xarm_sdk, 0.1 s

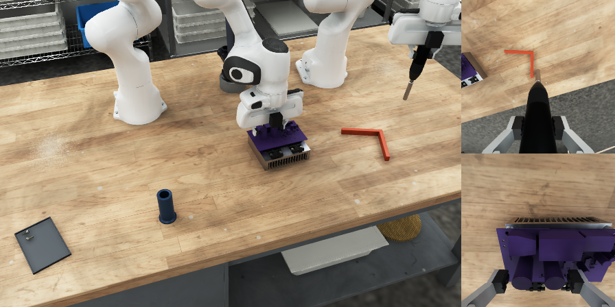R 378 -7 88, 0 0 -100, -4 100 0, 72. L 479 382 331, 1 0 -100, 34 94 0, 34. Camera 1307 -427 917, -70 22 -68, 30 95 0
right.set_servo_cartesian([377.7, -6.9, 87.7, 179.9, 0.0, -177.9])
right.set_gripper_position(763)
left.set_servo_cartesian([479.3, 381.6, 331.0, 179.7, 0.3, 160.3])
left.set_gripper_position(357)

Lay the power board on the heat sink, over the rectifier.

right.set_servo_cartesian([378.7, -10.9, 108.4, 179.9, 0.0, -177.1])
left.set_servo_cartesian([479.2, 381.6, 332.0, 179.7, 0.3, 160.3])
left.set_gripper_position(0)
